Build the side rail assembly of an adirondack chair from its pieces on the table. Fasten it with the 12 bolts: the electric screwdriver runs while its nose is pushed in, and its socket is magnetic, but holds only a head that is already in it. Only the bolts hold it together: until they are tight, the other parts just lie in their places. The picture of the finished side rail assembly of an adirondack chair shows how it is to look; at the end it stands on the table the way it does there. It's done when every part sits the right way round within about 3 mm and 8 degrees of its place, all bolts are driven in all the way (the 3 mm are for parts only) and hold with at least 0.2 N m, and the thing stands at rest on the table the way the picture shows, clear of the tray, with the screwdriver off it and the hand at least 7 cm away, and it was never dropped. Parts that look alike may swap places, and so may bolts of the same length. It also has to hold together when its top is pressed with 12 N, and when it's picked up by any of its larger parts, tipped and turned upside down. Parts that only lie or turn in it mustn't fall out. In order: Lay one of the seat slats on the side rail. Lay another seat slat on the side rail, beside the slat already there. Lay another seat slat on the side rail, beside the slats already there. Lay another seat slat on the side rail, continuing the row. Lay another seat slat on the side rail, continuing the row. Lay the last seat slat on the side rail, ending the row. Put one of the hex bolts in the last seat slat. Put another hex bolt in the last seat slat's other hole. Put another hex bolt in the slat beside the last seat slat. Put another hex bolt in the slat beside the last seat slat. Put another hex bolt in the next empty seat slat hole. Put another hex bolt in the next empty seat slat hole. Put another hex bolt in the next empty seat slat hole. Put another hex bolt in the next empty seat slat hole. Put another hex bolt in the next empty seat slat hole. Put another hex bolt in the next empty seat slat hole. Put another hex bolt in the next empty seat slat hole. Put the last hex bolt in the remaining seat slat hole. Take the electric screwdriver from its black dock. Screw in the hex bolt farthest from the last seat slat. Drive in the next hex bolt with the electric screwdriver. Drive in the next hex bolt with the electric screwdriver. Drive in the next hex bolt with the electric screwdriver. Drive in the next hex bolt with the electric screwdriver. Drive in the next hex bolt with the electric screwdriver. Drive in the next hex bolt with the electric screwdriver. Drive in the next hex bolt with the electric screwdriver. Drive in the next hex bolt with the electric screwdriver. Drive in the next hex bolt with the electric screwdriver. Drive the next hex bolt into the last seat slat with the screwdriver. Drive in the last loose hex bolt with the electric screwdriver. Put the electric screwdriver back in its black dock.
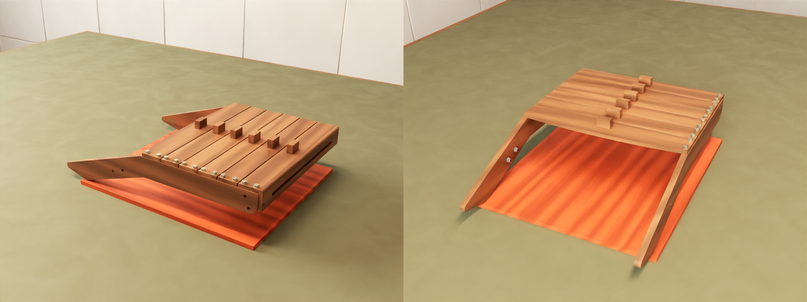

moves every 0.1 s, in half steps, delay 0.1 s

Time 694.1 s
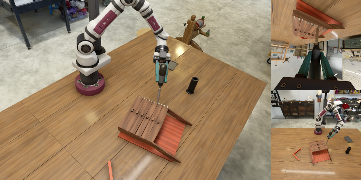C546 R541654416497546411600501497029

R511484455543500499500
R509486463533500497500
R505490476520498498500
hold
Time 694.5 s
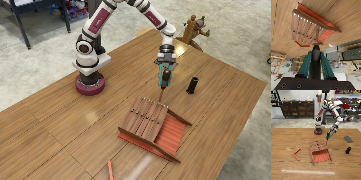C546 R543651407498569428600501498029

hold
R501500502500500500500
hold
R500498500
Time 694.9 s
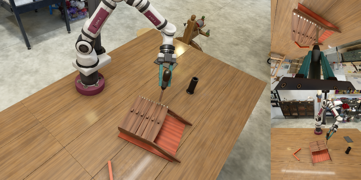C546 R543651407498570429600501498029

hold
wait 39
R500502500
R499506498
R499508498
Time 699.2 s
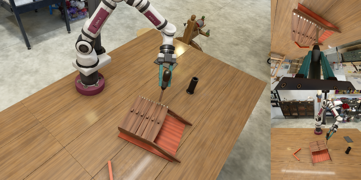C546 R543651407498570429600501498029

R499508498
R497510499
R497510499
R500508500
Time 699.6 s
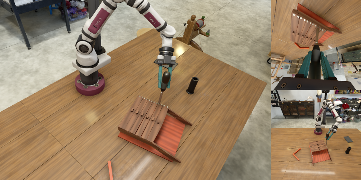C546 R543653406498570429600501498029

R500506500
R500506500
R501504502
R501504502
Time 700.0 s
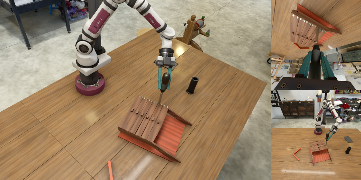C546 R543655406498570429600501498029

R503506501
hold
R501506502
hold
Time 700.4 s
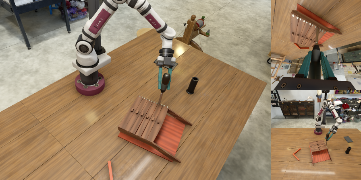C546 R543655406498570429600502498029

R500506500
R500506500
hold
R500506500
